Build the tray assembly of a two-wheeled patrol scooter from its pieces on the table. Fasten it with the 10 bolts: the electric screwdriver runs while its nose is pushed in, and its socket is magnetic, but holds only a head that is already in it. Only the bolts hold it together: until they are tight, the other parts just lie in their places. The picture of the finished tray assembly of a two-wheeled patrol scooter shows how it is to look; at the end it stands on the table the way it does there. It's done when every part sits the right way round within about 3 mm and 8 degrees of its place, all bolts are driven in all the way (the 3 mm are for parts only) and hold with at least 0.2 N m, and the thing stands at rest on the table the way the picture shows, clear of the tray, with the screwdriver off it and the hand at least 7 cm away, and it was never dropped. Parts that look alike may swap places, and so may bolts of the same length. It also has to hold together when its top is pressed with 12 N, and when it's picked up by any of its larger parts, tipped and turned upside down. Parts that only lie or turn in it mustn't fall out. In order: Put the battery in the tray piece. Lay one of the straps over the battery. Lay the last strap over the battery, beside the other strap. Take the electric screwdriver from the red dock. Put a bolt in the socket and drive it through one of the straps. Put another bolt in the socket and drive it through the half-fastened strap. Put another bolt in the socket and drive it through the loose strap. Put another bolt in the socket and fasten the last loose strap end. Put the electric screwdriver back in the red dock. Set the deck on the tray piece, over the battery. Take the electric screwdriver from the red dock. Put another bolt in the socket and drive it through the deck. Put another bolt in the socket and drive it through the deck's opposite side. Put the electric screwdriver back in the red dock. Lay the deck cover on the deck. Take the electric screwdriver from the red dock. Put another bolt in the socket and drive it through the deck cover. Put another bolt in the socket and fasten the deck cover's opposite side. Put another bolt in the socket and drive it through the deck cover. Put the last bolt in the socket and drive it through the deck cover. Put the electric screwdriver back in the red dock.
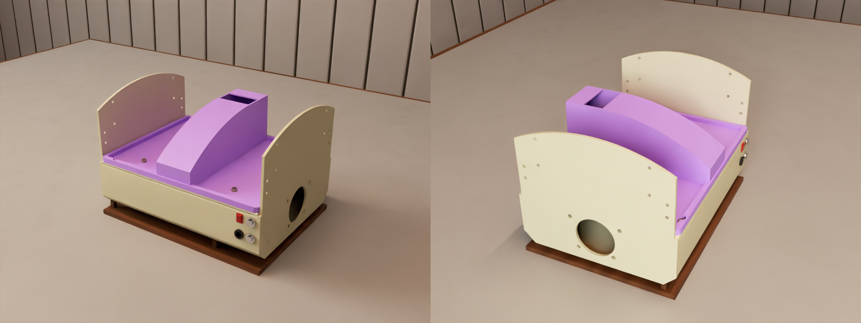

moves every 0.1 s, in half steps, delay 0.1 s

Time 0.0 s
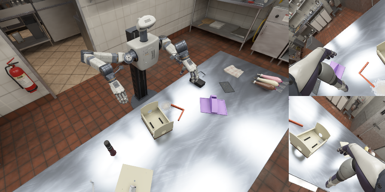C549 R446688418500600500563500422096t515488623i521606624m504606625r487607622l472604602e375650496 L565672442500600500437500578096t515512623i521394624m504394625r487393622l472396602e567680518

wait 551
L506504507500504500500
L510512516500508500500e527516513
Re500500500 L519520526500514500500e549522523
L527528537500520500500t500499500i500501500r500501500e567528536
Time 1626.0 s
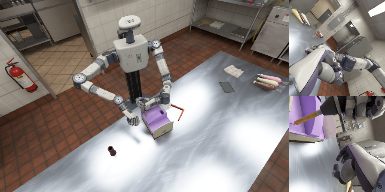C549 R464731380501580440590473465004t517533607i518560608m506543574r490540566l478539559e368668443 L471701417406497534534505594000t517472623i521459622m505459622r490461573l478462572e539727501

hold
hold
hold
hold
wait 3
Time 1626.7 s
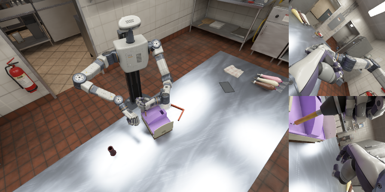C549 R464731380501580440590473465004t517533607i518560608m506543574r490540566l478539559e368668443 L471701417406497534534505594000t517472623i521459622m505459622r490461573l478462572e539727501

hold
hold
hold
hold
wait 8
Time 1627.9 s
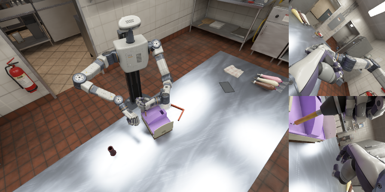C549 R464731380501580440590473465004t517533607i518560608m506543574r490540566l478539559e368668443 L471701417406497534534505594000t517472623i521459622m505459622r490461573l478462572e539727501

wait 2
L501498503
hold
L500500504
L502498505
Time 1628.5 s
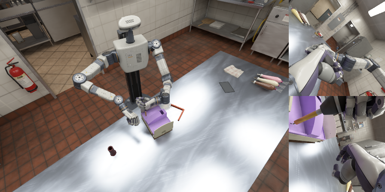C549 R464731380501580440590473465004t517533607i518560608m506543574r490540566l478539559e368668443 L471701417406497534534505594000t517472623i521459622m505459622r490461573l478462572e540728501

hold
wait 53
L499500502
L499502502
L499502502
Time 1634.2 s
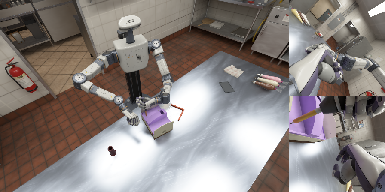C549 R464731380501580440590473465004t517533607i518560608m506543574r490540566l478539559e368668443 L471701418406497535534505594000t517472623i521459622m505459622r490461573l478462572e540728502

L499502502
L499502502
L502502501
hold
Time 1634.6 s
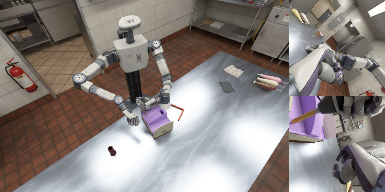C549 R464731380501580440590473465004t517533607i518560608m506543574r490540566l478539559e368668443 L471702418406497534534505594000t517472623i521459622m505459622r490461573l478462572e540728502

L499502502
hold
hold
hold
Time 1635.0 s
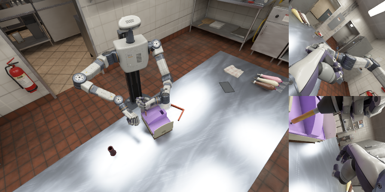C549 R464731380501580440590473465004t517533607i518560608m506543574r490540566l478539559e368668443 L471702418406498535534505594000t517472623i521459622m505459622r490461573l478462572e540728502

L499502497
hold
L500502500
hold
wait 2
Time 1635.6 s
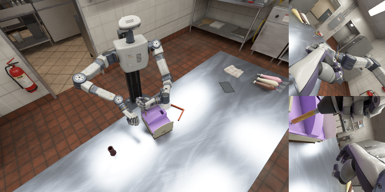C549 R464731380501580440590473465004t517533607i518560608m506543574r490540566l478539559e368668443 L471702418406498534534505594000t517472623i521459622m505459622r490461573l478463572e540728502

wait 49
L498500499
hold
L499500497
hold
L501498498
L502500496
hold
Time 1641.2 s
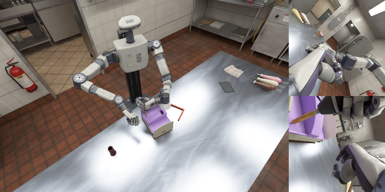C549 R464731380501580440590473465004t517533607i518560608m506543574r490540566l478539559e368668443 L471702418406498534534505594000t517472623i521459622m505459622r490461573l478463572e540728502

hold
L498496504
L500498504
L500500504
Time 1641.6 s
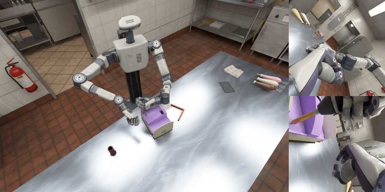C549 R464731380501580440590473465004t517533607i518560608m506543574r490540566l478539559e368668443 L471702418406497534534505594000t517472623i521459622m505459622r490461573l478463572e540728502

L498500504
hold
hold
hold
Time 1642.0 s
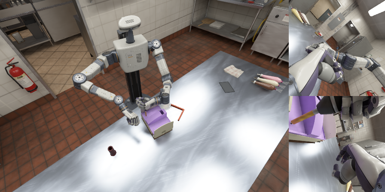C549 R464731380501580440590473465004t517533607i518560608m506543574r490540566l478539559e368668443 L471702418406498535534505594000t517472623i521459622m505459622r490461573l478463571e540729502

hold
hold
hold
hold
hold
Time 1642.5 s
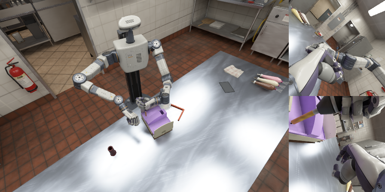C549 R464731380501580440590473465004t517533607i518560608m506543574r490540566l478539559e368668443 L471702418406498535534505594000t517472623i521459622m505459622r490461573l478463571e540729502

hold
hold
hold
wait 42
L502500501
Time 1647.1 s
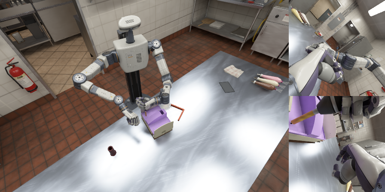C549 R464731380501580440590473465004t517533607i518560608m506543574r490540566l478539559e368668443 L471702418406498535534505594000t517472623i521459622m505459622r490461573l478463571e540729502

hold
L502502501
L500502500
hold
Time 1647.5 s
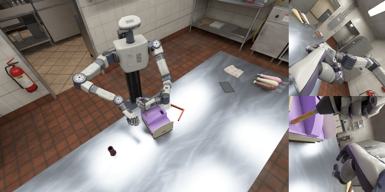C549 R464731380501580440590473465004t517533607i518560608m506543574r490540566l478539559e368668443 L471703418406497535534505594000t517472623i521459622m505459622r490461573l478463572e540729502

L500500500
hold
L499500502
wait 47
L497500501
hold
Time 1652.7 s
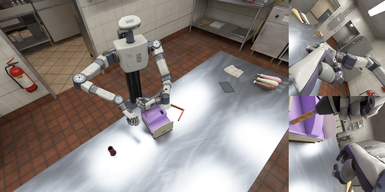C549 R464731380501580440590473465004t517533607i518560608m506543574r490540566l478539559e368668443 L471703418406498535534505594000t517472623i521459622m505459622r490461573l478463571e539729502

L497504501
L497506501
L498508499
L498510499
L498510499
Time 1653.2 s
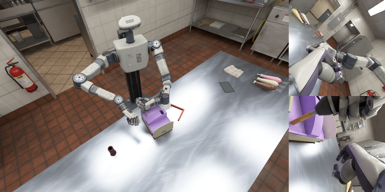C549 R464731381501580440590473465004t517533607i518560608m506543574r490540566l478539559e368668443 L471704418406499535534506594000t517472623i521459622m505459622r490461573l478463571e539729502

L498512499
hold
L501512498
L501512498
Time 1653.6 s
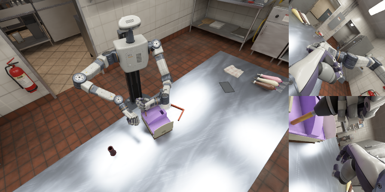C549 R464731381501580440590473465004t517533607i518560608m506543574r490540566l478539559e368668443 L470704418406499535534506594000t517472623i521459622m505459622r490461573l478462571e539729502

L501512498
L499512497
hold
hold
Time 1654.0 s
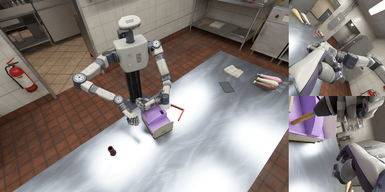C549 R464731381501580440590473465004t517533607i518560608m506543574r490540566l478539559e368668443 L470705418406499535534505594000t517472623i521459622m505459622r490461573l478462571e539729502

hold
L502512501
hold
Li500503499
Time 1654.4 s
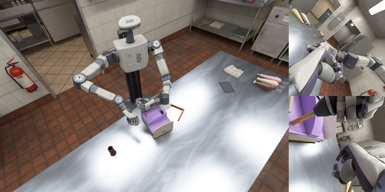C549 R464731381501580440590473465004t517533607i518560608m506543574r490540566l478539559e368668443 L470705418406500534534505594000t517472623i521459622m505459622r490461573l478462572e539729502

hold
hold
hold
hold
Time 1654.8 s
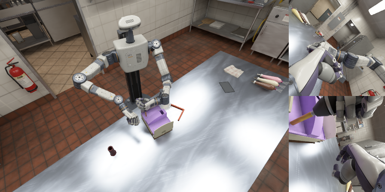C549 R464731381501580440590473465004t517533607i518560608m506543574r490540566l478539559e368668443 L471705418406500535534506594000t517472623i522459622m505459622r490461573l478462571e539729502

hold
L499510497
hold
hold
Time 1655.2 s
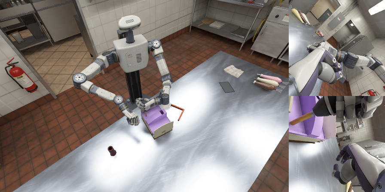C549 R464731381501580440590473465004t517533607i518560608m506543574r490540566l478539559e368668443 L470705418406499535534506594000t517472623i522459622m505459622r490461573l478462571e539729502

hold
hold
L501510498
hold
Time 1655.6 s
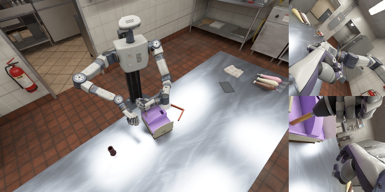C549 R464731381501580440590473465004t517533607i518560608m506543574r490540566l478539559e368668443 L470705418406499535534505594000t517472623i522459622m505459622r490461573l478462571e539729502

L500510500
hold
hold
Lt501497500
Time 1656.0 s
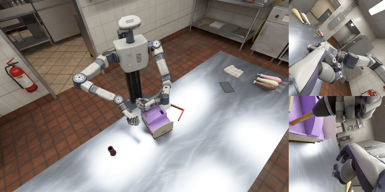C549 R464731381501580440590473465004t517533607i518560608m506543574r490540566l478539559e368668443 L470705418406499534534505594000t517472623i522459622m505459622r490461573l478462571e539729502

L500510500
hold
hold
L500510500
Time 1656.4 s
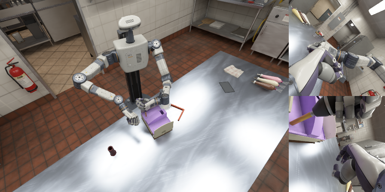C549 R464731381501580440590473465004t517533607i518560608m506543574r490540566l478539559e368668443 L471705418406500534534506594000t518472624i522459622m505459622r490461573l478462572e539729502

Lt501496499
hold
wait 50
Li498503498
hold
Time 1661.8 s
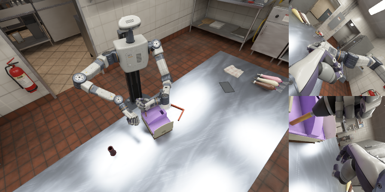C549 R464731381501580440590473465004t517533607i518560608m506543574r490540566l478539559e368668443 L471705418406500535535506594000t518471623i522459622m505459622r490461573l478462572e539729502

hold
Li500502499
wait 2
Li499503499
hold
